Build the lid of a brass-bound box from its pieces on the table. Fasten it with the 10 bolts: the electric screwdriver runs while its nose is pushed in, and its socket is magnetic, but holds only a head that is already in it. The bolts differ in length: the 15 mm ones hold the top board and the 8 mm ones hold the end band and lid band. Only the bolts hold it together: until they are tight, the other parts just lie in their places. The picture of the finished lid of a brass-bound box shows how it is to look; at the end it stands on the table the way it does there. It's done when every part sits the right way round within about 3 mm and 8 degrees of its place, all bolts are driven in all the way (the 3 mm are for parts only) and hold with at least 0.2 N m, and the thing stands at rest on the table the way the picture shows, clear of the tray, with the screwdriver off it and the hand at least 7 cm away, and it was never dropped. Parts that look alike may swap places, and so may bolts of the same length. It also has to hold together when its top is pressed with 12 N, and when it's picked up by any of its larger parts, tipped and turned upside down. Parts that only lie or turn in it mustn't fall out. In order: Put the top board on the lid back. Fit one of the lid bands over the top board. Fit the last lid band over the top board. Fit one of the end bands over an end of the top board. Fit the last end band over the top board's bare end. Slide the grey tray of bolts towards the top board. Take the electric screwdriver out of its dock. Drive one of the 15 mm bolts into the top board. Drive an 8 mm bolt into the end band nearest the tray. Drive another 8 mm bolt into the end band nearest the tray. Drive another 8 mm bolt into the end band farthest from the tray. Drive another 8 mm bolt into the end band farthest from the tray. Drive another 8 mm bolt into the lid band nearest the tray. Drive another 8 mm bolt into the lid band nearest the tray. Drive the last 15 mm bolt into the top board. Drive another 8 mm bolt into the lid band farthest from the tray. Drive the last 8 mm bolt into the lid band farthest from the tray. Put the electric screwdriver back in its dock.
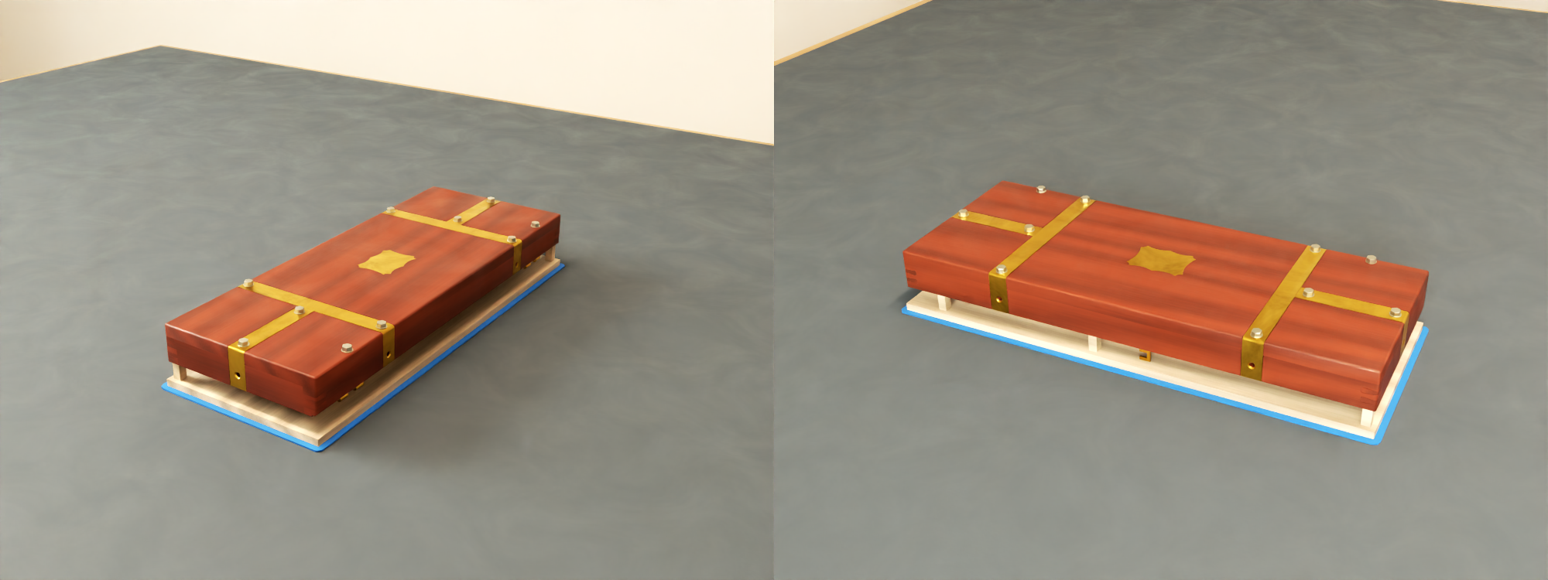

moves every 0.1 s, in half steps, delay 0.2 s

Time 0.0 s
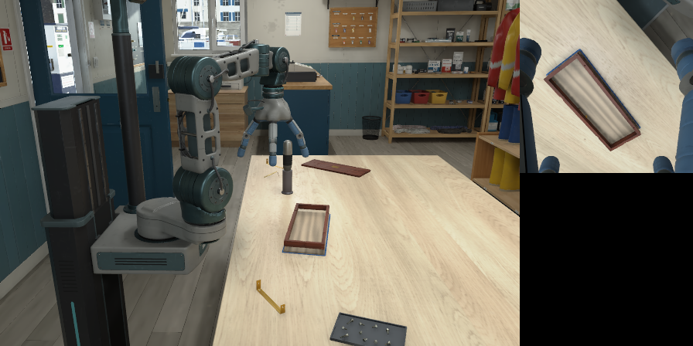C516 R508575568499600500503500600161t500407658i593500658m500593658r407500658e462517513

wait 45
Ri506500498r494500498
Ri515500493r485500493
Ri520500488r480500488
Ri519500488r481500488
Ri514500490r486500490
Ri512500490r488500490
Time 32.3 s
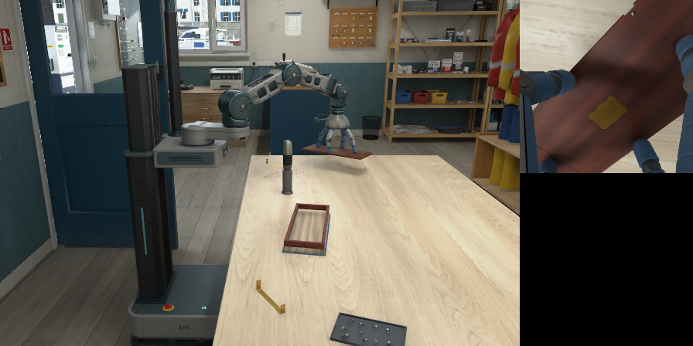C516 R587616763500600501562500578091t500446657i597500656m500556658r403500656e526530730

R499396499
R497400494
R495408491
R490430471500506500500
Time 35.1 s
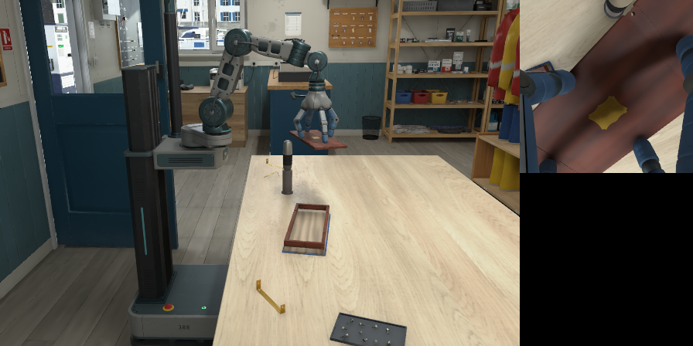C516 R548582654501600501598499519091t500446657i597500656m500556658r403500656e479500669

R469498405500518500500
R468500404500518500500
R465502407500518500500
R464502408500518500500
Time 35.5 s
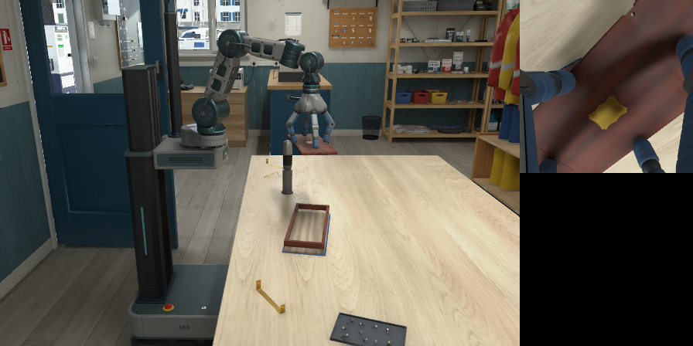C516 R541581633500600501600500506091t500446657i597500656m500556658r403500656e476502661

R467500405499518499500
R468500407497518500500
R468500410499518501500
R470510421500516500500
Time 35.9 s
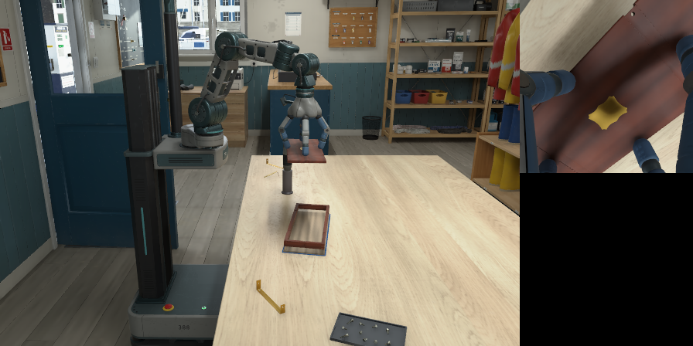C516 R534582613501600501600499493091t500446657i597500656m500556658r403500656e476504652

R474522437499512499500
R483540461499508499500
R491554481
R496564493
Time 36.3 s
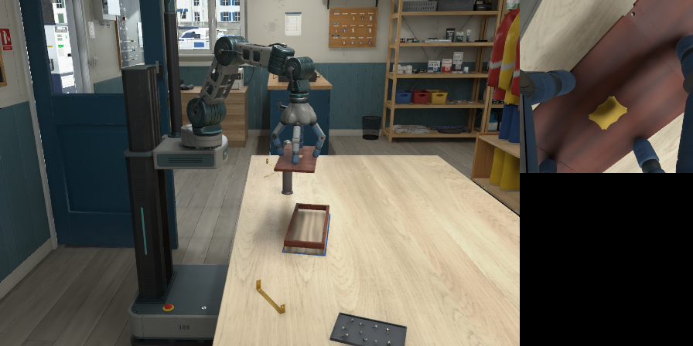C516 R528585598501600501598500482091t500446657i597500656m500556658r403500656e476508645

R500568500
R503570503
R504570502
R501572501e513524482
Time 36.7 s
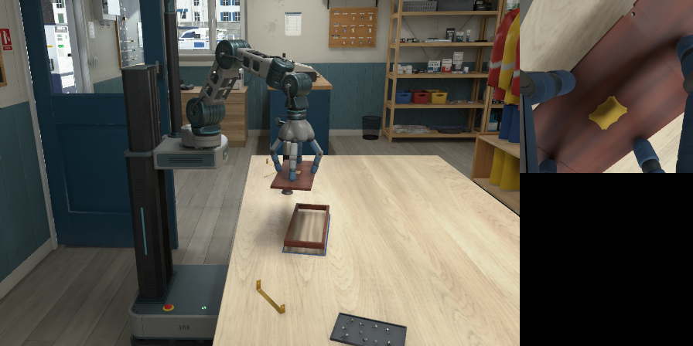C516 R528600596501600501598500481091t500446657i597500656m500556658r403500656e478511642

R501572501
R500570500
R500568497
R499560499
